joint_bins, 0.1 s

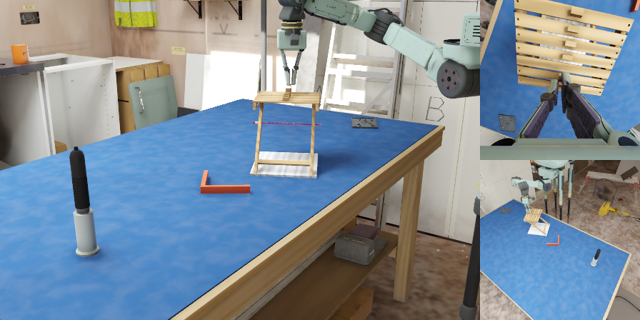R joints 32 107 -72 95 -72 105 -58, 695 151 250, 1 -1 -100, 81 59 0, 5. Torso joints 616. Base. Camera -122 1554 529, 56 -77 -32, -81 -58 -1

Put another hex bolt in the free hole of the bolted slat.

134 127 132 139 130 129 125 0 128 128 128 128
